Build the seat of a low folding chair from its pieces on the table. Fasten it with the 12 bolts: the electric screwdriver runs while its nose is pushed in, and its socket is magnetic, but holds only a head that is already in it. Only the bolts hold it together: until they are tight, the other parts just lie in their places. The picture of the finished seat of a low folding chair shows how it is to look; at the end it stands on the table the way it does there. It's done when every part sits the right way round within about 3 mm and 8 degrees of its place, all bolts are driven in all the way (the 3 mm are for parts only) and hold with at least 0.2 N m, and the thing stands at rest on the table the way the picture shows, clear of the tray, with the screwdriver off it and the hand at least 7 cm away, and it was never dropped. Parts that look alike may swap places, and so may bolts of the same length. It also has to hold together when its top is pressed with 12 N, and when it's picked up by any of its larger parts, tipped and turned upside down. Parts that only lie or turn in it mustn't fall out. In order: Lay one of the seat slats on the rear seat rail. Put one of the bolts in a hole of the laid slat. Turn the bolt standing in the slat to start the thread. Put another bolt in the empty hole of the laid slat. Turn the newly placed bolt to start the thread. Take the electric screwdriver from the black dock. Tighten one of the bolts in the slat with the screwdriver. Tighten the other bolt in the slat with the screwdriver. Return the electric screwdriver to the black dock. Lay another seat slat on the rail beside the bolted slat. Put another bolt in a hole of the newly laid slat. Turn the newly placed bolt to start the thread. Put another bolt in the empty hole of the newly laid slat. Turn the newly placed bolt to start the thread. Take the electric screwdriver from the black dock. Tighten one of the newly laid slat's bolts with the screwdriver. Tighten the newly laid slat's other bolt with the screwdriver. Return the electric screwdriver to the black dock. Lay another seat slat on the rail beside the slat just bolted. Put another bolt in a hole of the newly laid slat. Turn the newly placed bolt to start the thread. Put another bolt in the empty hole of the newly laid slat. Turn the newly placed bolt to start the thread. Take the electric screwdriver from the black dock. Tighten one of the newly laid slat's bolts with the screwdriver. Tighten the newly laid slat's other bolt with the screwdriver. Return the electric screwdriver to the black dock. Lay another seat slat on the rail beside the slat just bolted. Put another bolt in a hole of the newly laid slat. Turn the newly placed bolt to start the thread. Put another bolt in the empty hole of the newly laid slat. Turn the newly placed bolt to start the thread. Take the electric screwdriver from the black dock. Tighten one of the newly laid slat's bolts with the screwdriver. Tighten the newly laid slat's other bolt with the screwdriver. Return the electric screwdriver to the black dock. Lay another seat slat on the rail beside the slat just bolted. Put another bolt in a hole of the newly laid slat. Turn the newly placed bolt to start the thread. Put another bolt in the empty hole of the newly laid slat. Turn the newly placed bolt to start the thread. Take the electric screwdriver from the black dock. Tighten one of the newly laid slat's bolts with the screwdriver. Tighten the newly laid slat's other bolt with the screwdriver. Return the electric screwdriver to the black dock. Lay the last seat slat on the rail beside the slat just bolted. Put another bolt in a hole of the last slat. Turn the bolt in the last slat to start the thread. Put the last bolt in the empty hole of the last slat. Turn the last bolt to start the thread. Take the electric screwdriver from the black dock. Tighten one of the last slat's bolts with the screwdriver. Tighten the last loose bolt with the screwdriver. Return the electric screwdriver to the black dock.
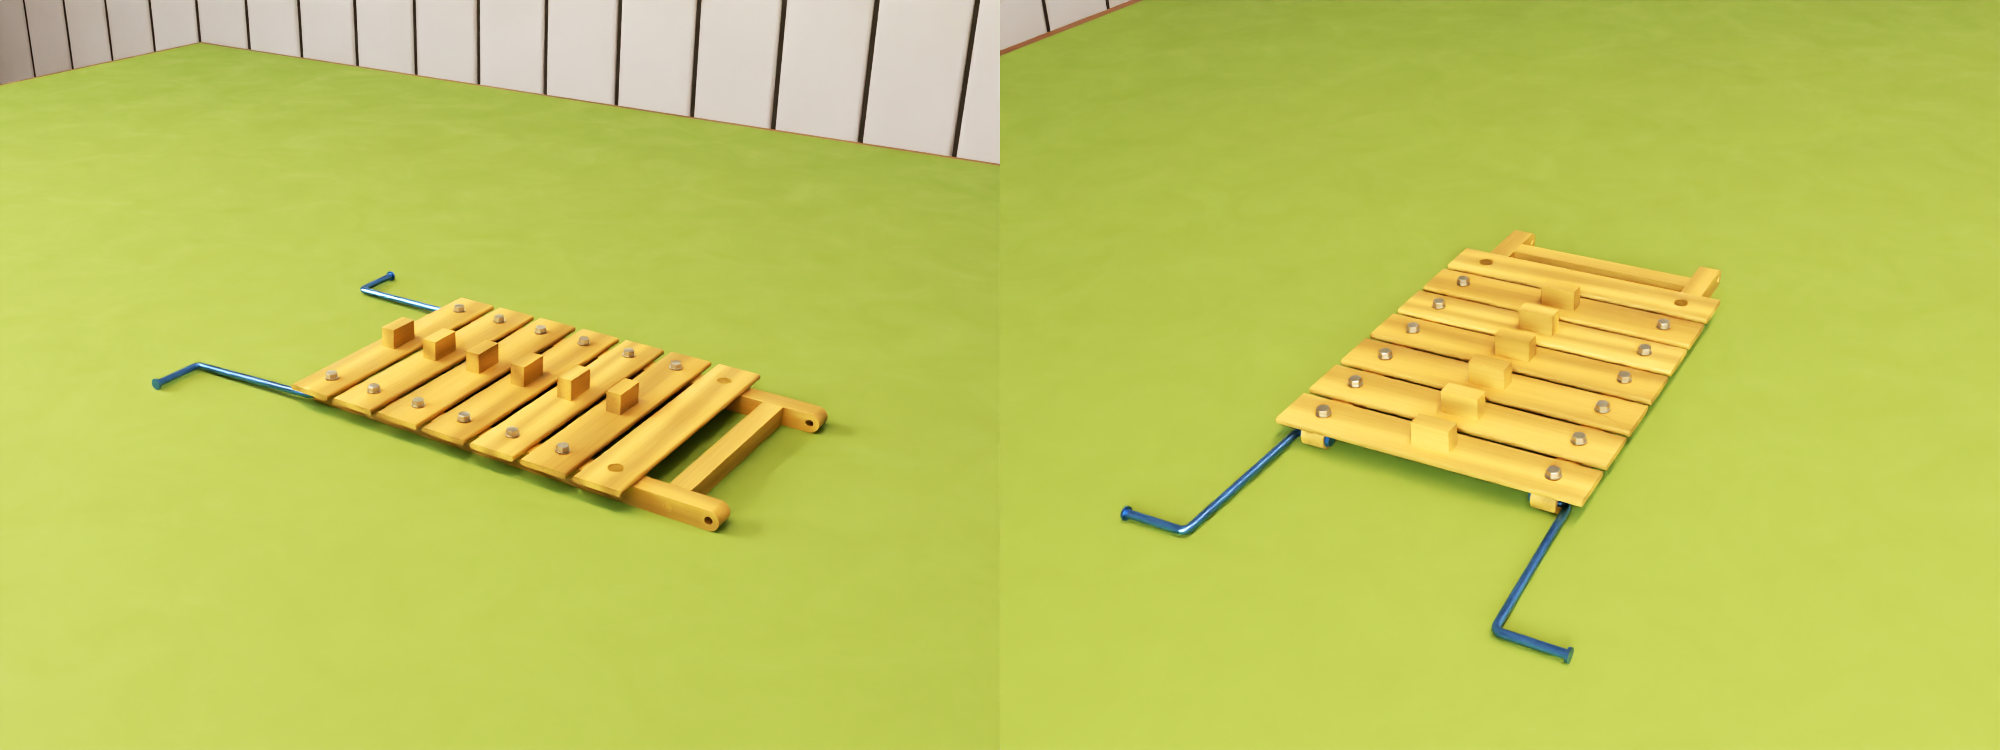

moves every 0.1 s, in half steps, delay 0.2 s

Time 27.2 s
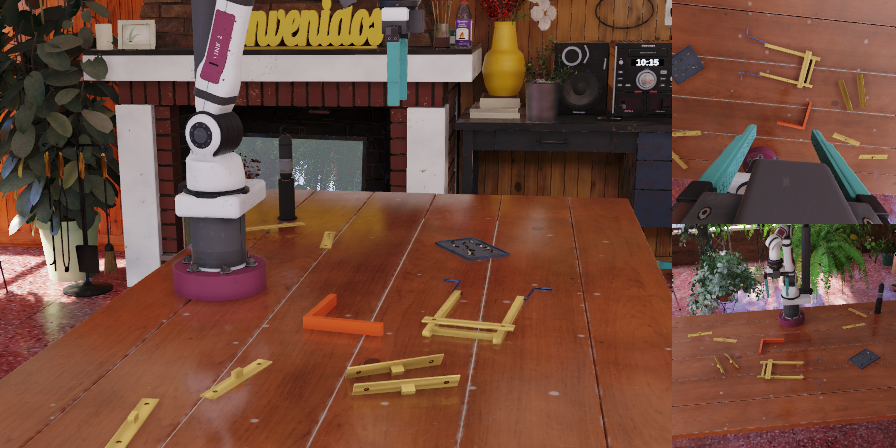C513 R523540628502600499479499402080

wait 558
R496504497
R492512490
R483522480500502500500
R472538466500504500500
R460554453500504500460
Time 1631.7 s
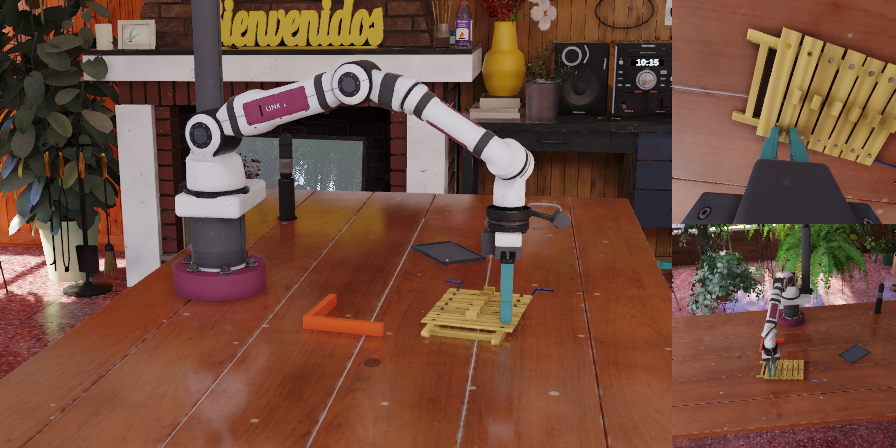C513 R568625606498600499507501600014

R500500500500390500500
R500500502502390502500
R500500500502388502500
R500500500500388502500
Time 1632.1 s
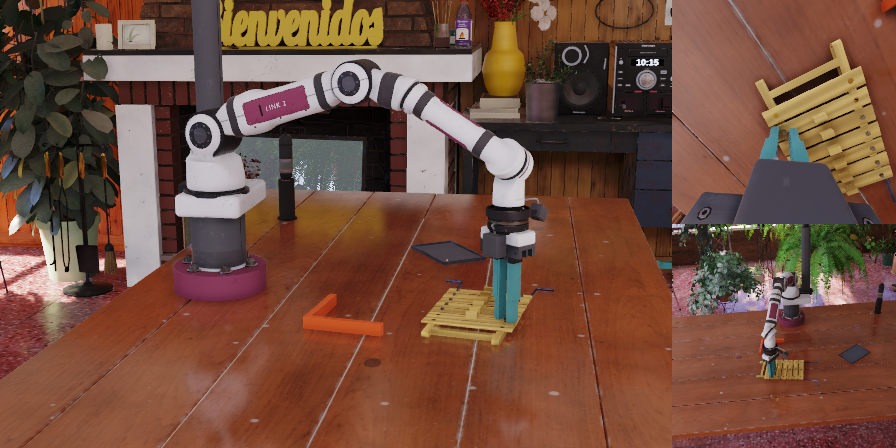C513 R567625607498600498431500573014

R500500500500388500500
R500500500500390500500
R500500500500388502500
R500500500500388502500
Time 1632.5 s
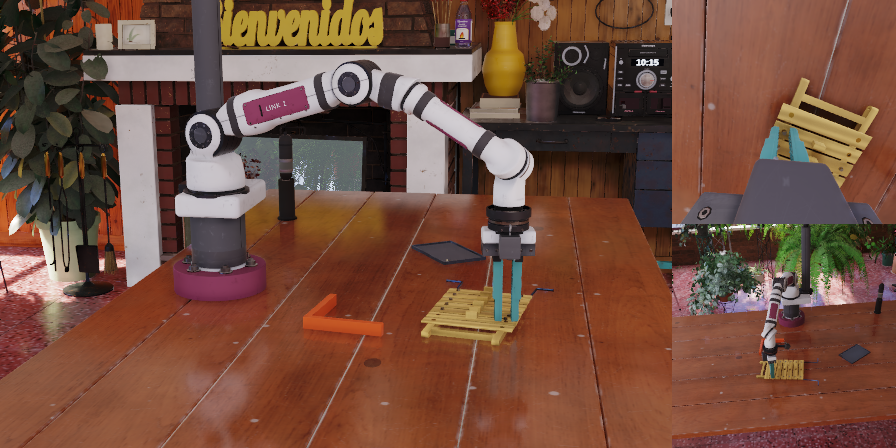C513 R566625607500600497401500488014

R500500500502390502500
R498500500502388502500
R498500500500388502500
R500500500500390500500
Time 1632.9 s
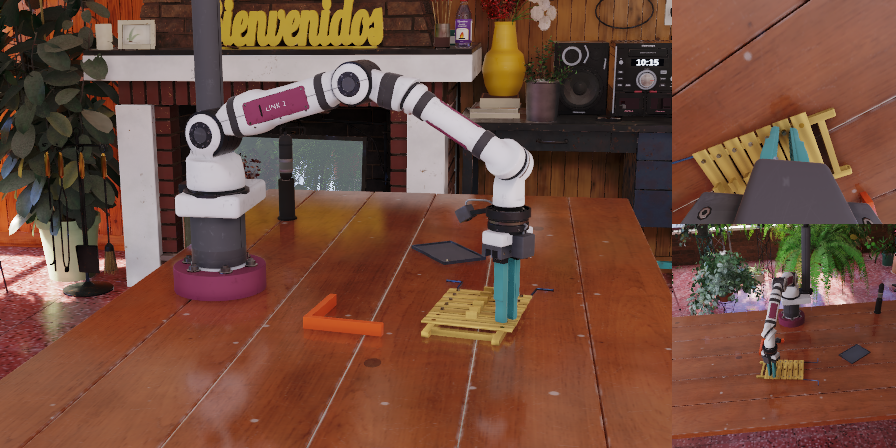C513 R565625606501600498441499419014

R502500500500388500500
R500500500500396502494
R500500500500434502500
hold
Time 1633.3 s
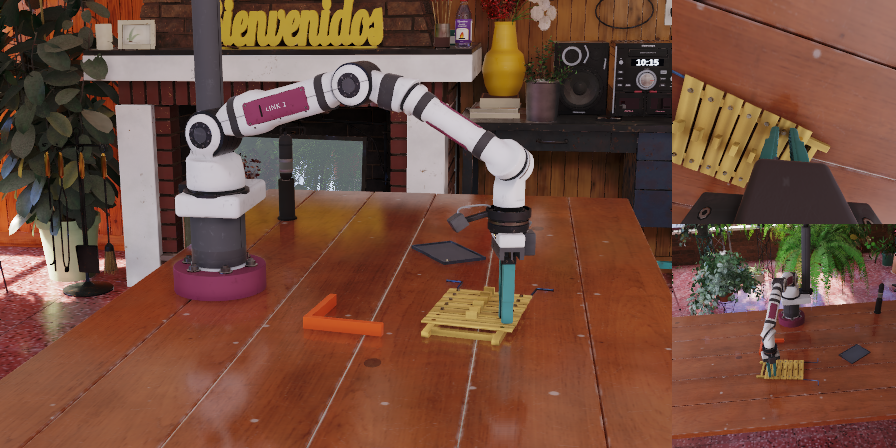C513 R565625605502600499510499400014

hold
R500500500500500500497
hold
R500500500500508500500
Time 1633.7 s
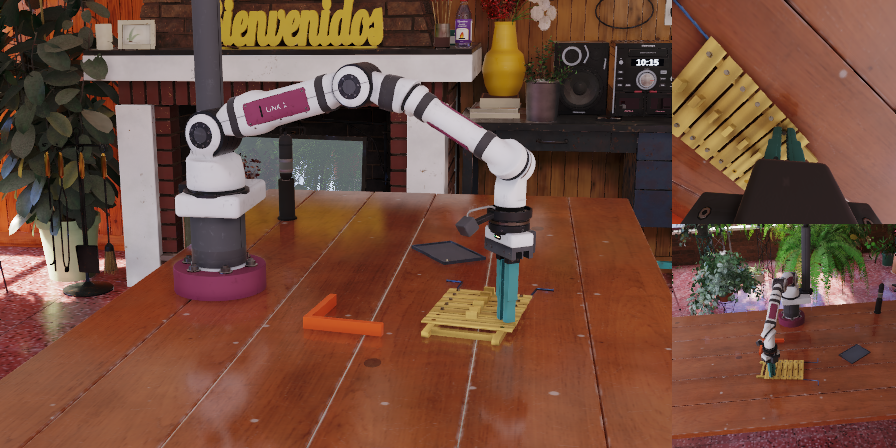C513 R566625605502600500538499407006

R500500500500546498500
R500502500498588498500
R500502500498608500500
R500502500500610500500
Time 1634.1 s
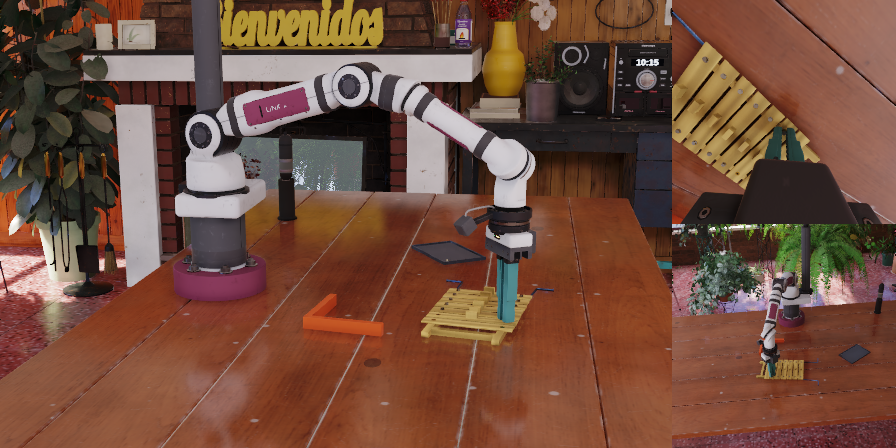C513 R566625605502600500525499403006

R500502500500610498500
R500502500500612498500
R500502500500612498500
R500502500500612498500
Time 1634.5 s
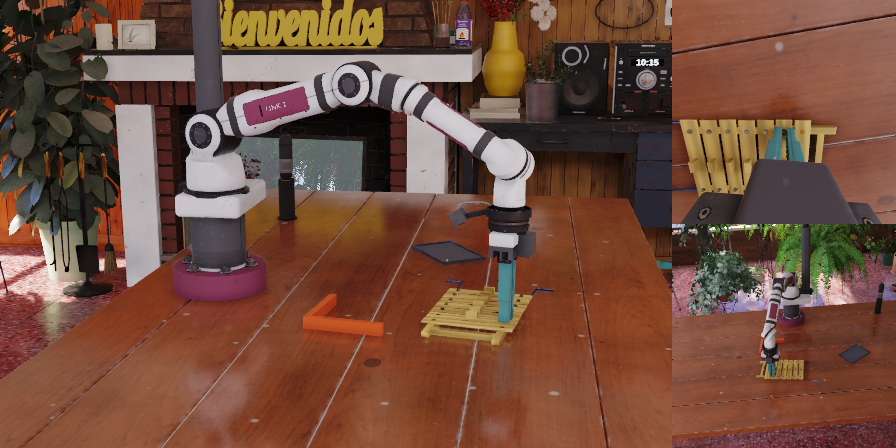C513 R565625606501600497439499421006

R500502500500612498500
R500502500500612498500
R500502500500612500500
R500502500500610500500
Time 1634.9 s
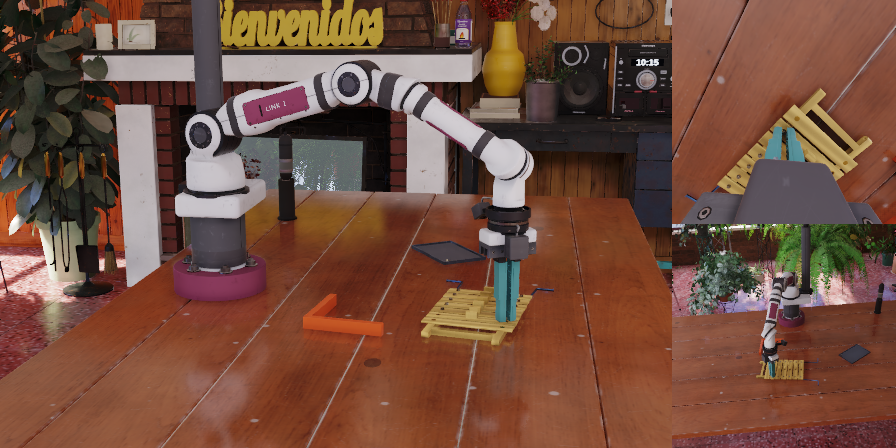C513 R566625607500600497400499492006

R500502500498610498500
R500502500498610498500
R500502500500612500500
R500502500500612500500
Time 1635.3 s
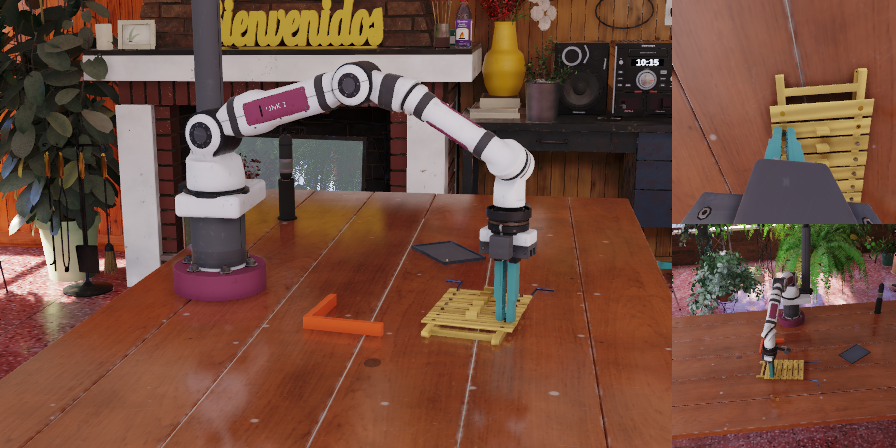C513 R567625607498600498426500567006

R500502500498612498500
R500500500498610498500
R500500500500610500500
R500502500500604500510
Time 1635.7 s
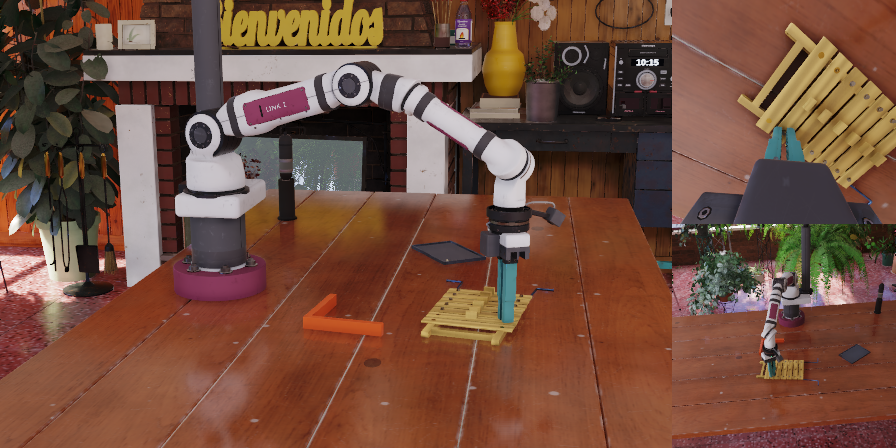C513 R568625607498600500500500600006

R500500500498566500500
hold
hold
hold
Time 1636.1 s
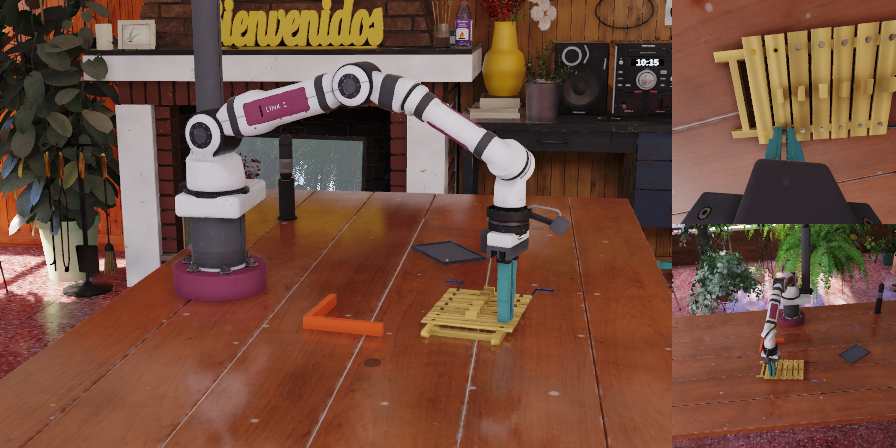C513 R568625606498600501556501583016

R500500500500500500500
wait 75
R502496500
R502492500
R500488500
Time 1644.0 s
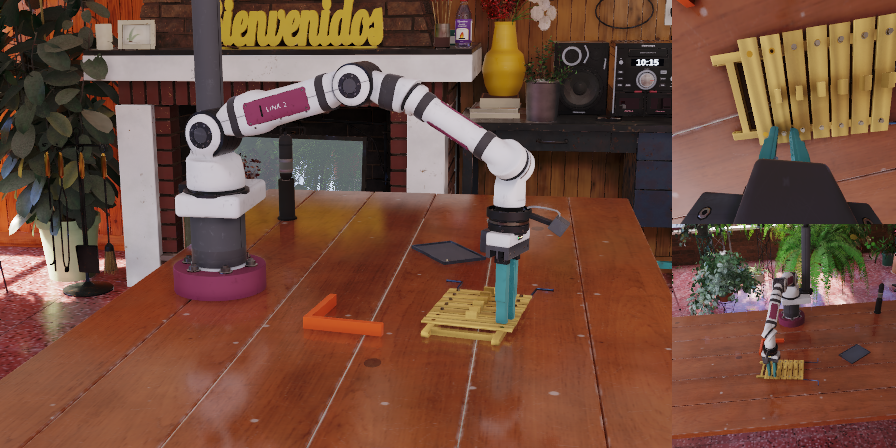C513 R568625606498600501556501583016

R497484504500498500500
R495482515500490500500
R496482532502476500500
R495482554502458500500
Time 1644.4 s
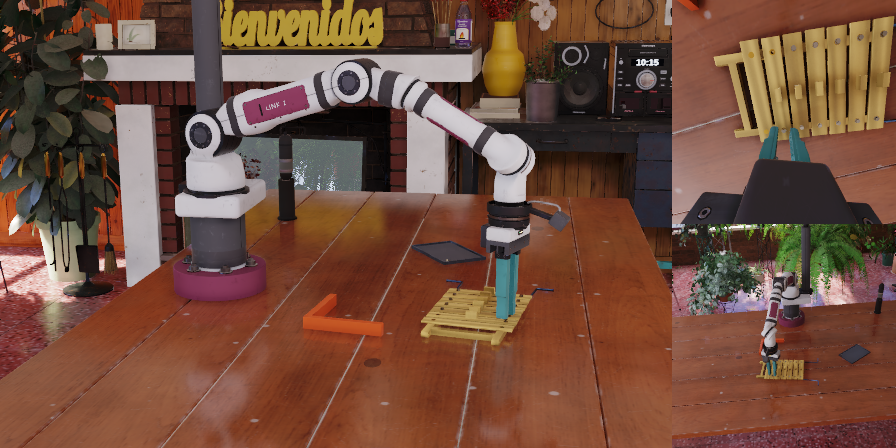C513 R568622606498600500555501583016

R492482574502442500508
R487486585502426502500
R485490589502416502500
R487492587502410502500
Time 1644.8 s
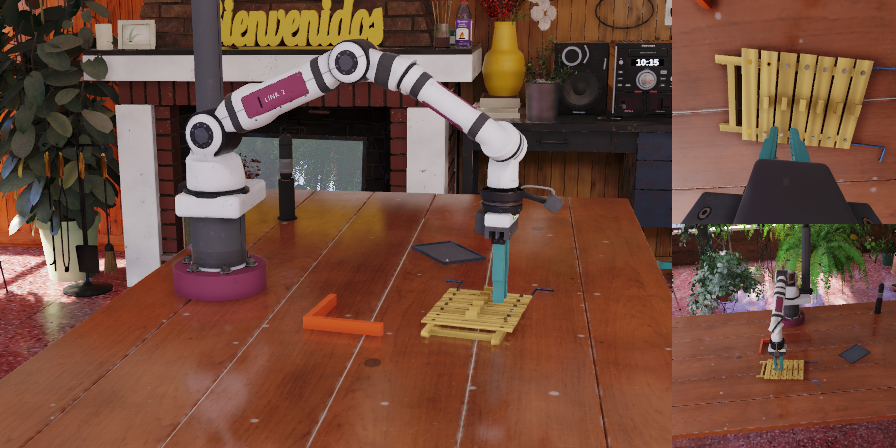C513 R566619619498600500524500597020

R490494580502410502500
R493496576502410502500
R494498574504410503500
R494500572504408503500
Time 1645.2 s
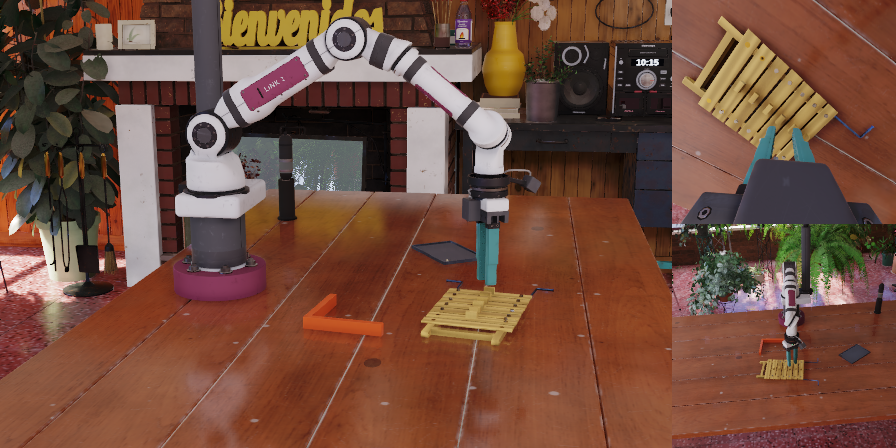C513 R563617638498600498459501591024

R492500572502408502500
R490498569502410502500
R489500567502410502500
R490502569504410503500
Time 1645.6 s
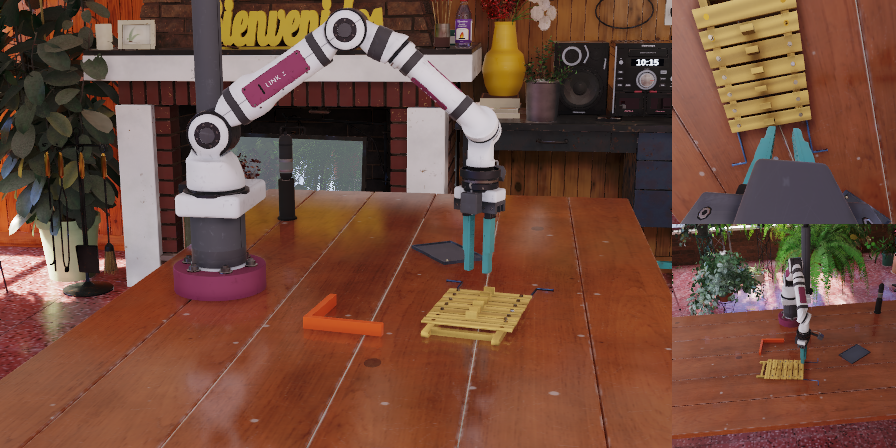C513 R561617653498600497411500546024

R492504572504410501500
R492506572502410500500
R490506573502410502500
R492504574502412502500
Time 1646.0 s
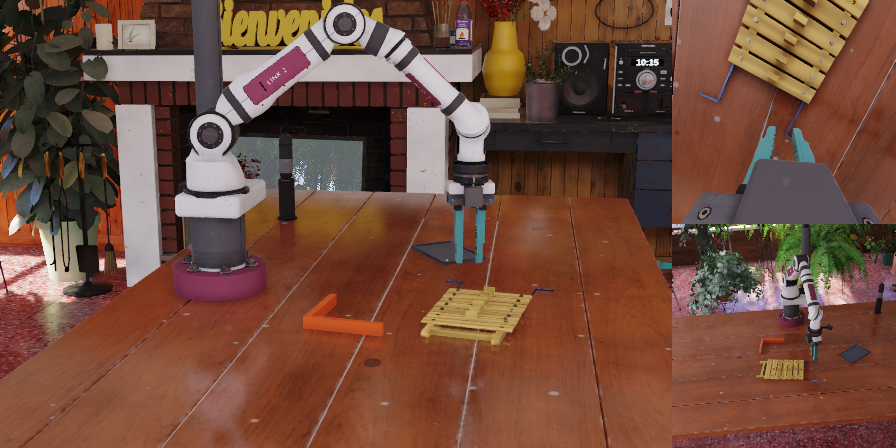C513 R558617666499600497401499489024

R491504578502412500500
R491502586502412500500
R490504592502414502500
R489510586502426502500
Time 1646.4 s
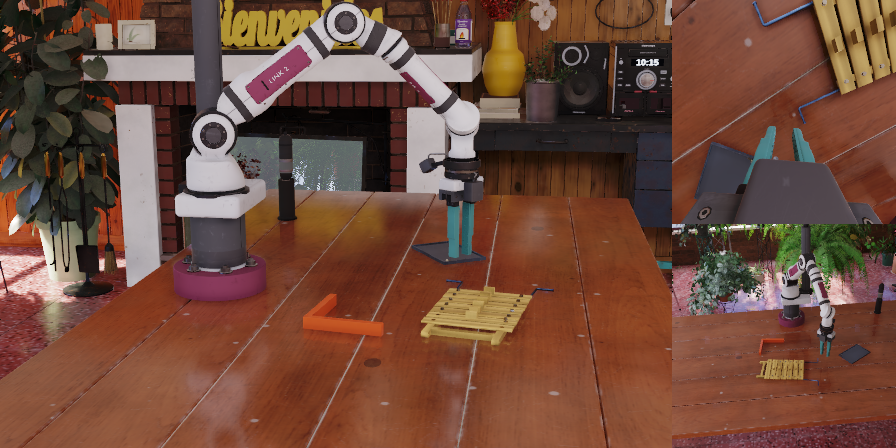C513 R556618681501600497429498430024

R492514574502440500500
R495516556502458500500
R497518536502476500500
R499516516502490500500
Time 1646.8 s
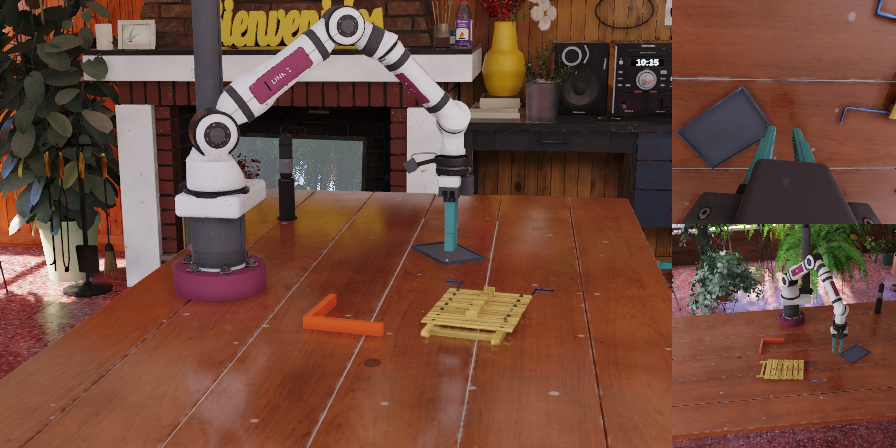C513 R554620700502600497481498402024

R499512504
R498508500
R498506500
hold
